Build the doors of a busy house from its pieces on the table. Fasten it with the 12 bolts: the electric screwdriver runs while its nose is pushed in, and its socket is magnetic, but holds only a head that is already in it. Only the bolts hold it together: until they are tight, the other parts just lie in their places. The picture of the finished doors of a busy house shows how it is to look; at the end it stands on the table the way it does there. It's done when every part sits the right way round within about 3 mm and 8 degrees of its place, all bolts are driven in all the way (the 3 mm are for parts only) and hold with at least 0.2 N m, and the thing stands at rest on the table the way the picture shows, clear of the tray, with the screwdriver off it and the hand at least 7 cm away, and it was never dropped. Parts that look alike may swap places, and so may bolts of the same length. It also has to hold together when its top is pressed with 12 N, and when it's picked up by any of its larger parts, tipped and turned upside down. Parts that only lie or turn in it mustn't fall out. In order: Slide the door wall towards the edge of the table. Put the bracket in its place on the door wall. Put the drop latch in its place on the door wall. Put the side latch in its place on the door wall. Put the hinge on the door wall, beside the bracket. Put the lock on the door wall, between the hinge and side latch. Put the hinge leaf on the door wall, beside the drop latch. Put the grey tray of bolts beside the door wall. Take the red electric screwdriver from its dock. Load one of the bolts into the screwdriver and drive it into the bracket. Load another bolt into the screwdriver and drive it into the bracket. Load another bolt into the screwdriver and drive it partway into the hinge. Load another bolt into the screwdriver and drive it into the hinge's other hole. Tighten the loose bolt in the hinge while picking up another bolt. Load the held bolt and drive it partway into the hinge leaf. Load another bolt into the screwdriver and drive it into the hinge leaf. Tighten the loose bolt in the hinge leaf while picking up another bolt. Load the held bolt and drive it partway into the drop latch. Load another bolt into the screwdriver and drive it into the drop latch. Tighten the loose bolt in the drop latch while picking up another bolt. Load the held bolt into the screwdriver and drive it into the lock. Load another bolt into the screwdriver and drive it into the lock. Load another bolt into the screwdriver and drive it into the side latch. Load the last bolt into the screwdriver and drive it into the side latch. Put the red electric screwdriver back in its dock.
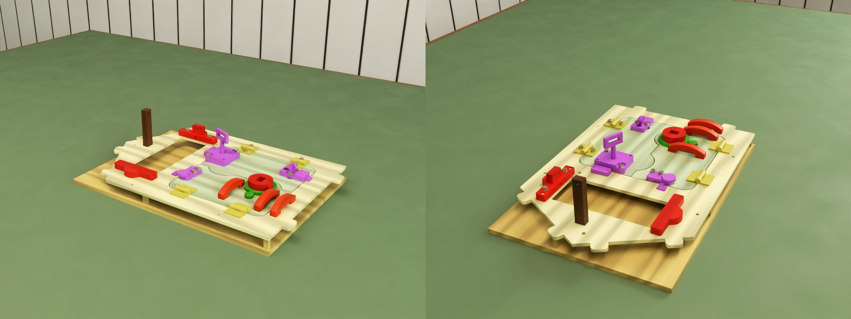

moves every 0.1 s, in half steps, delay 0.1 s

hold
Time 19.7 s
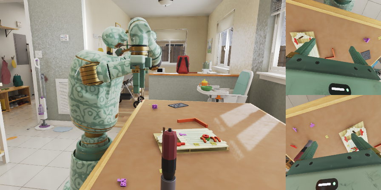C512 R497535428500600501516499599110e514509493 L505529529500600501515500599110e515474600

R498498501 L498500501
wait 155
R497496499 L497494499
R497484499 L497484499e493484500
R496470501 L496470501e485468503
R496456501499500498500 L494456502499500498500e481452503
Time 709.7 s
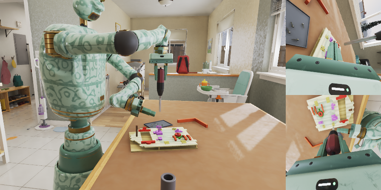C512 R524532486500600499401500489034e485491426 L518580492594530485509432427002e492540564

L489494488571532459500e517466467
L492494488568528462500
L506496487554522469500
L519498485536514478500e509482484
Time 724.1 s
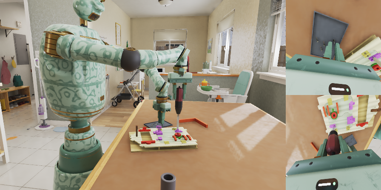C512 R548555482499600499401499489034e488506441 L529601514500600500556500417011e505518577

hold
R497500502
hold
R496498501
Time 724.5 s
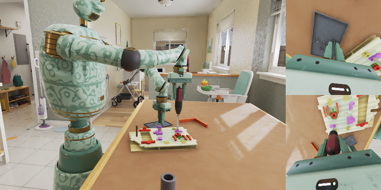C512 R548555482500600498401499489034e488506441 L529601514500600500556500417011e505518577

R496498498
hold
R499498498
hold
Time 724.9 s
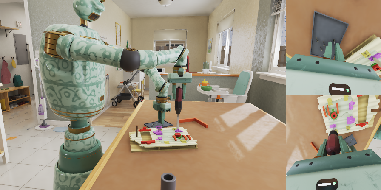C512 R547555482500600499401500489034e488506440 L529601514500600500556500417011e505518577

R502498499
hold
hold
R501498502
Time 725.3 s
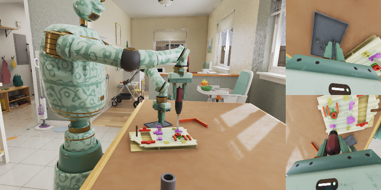C512 R548555482499600499401499489034e488506440 L529601515500600500556500417011e505518577

hold
R499498503
R498498501
R497498499
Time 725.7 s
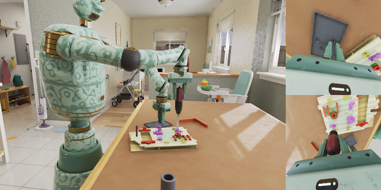C512 R548555482499600499401499489034e488506441 L529601514500600500556500417011e505518577

hold
R498498501500500500500
hold
hold
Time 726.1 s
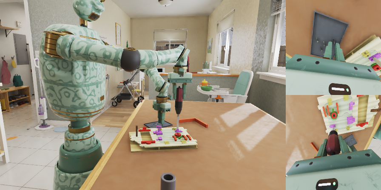C512 R548555482499600499401499489034e488506441 L529601514500600500556500417011e505518577

Re499508503
hold
hold
hold
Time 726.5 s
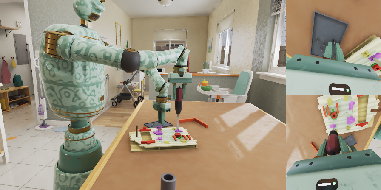C512 R548555482499600499401499489034e488507441 L529601514500600500556500417011e505518577

R497500499
R497502499
R498506501
R498508501
R498508501
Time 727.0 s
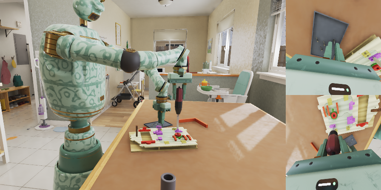C512 R548556482500600499401500489034e488507441 L529601515500600500556500417011e505518577

R500506500
hold
hold
hold
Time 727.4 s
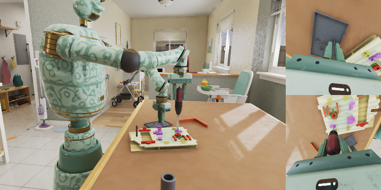C512 R548556482499600499401499489034e488508442 L529601515500600500556500417011e505518577

hold
hold
hold
hold
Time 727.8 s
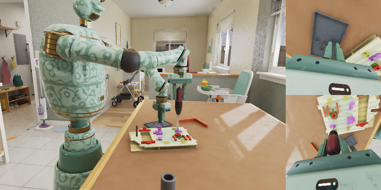C512 R548556482499600499401499489034e488508442 L529601514500600500556500417011e505518577

hold
hold
hold
hold
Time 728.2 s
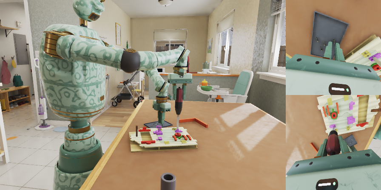C512 R548556482499600499401499489034e488508442 L529601515500600500556500417011e505518577

hold
hold
hold
hold
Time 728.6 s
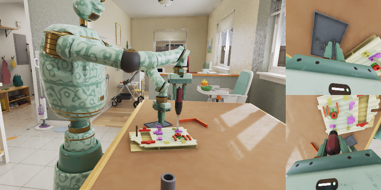C512 R548556482499600499401499489034e488508442 L529601515500600500556500417011e505518577

hold
hold
hold
hold
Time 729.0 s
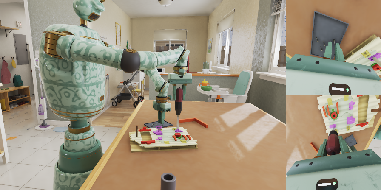C512 R548556482499600499401499489034e488508442 L529601515500600500556500417011e505518577

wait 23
L500500500
L499504498500498500500
L499506498500494500500
L498508497500494500500
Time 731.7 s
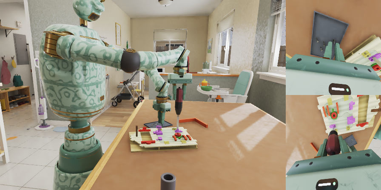C512 R548556482499600499401499489034e488508442 L529601514500600500556500417011e505518577

L498508497499494498500
L499508498
L500508500
L500508500
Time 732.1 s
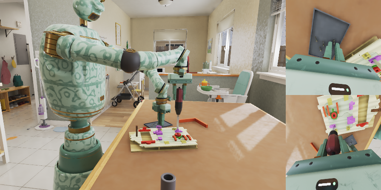C512 R548556482499600499401499489034e488508442 L528603514501600500560500420011e504520576

L500508500
L500508500
L497506499
hold
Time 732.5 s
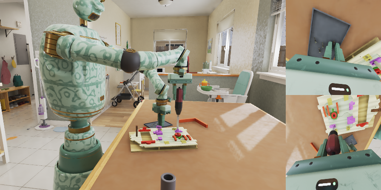C512 R548556482499600499401499489034e488508442 L529605514501600500560500420011e504521576

L500502500500500500489
R500496500 L500500500
hold
hold
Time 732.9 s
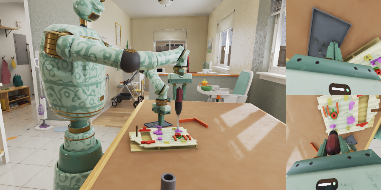C512 R548556482499600499401499489034e488507442 L528605514500600500560500420002e504521576

hold
hold
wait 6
L498494501
L498484501
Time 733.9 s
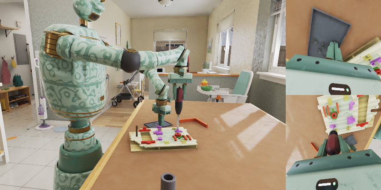C512 R548556482499600499401499489034e488507442 L529605514501600500560500420002e504521576

L499468498
L499462498
L499466498
L498478501
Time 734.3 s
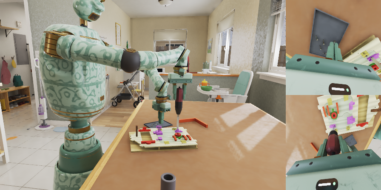C512 R548556482499600499401499489034e488507442 L528600514501600500560499420002e505518577

hold
L500496500
hold
hold
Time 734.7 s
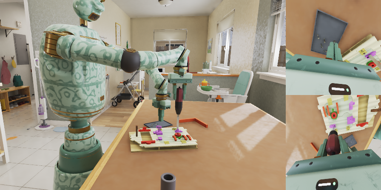C512 R548556482499600499401499489034e488507442 L528597514501600500560500420002e506516578

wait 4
L498496497499504498500
L496488491497508495500
L496482483493522486500
L498482475485540474500
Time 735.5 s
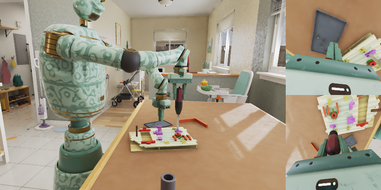C512 R548556482499600499401499489034e488507442 L528596513502600499557498418002e506516578

L498486472482556462500
R498500501 L498492472482564455500
L501494473484566448500
L501492473488566443500
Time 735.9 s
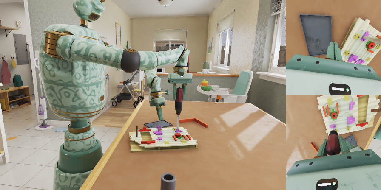C512 R548556482499600499401499489034e488507442 L528593508523596483522478405002e505517585

L498490472493564440500
L498490475498560436500
L499490474501554434500
L499492474504548435500
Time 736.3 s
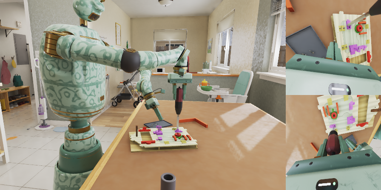C512 R548556482499600499401499489034e488507441 L528592502548579462467476409002e502522590

L505498472505538446500
L517510472504524463500
L525522473503512479500
L526528478
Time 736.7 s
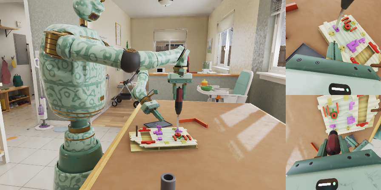C512 R548556482499600499401499489034e488507441 L530591496562560449438497421002e500527589

L520526484
L512522489500500500500
L505518497
L500516500
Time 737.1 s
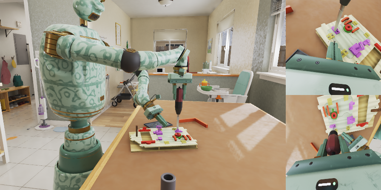C512 R548556482499600499401499489034e488507441 L534597493563558448437500423002e499530584

L498514501
L499514503
L499516503
hold
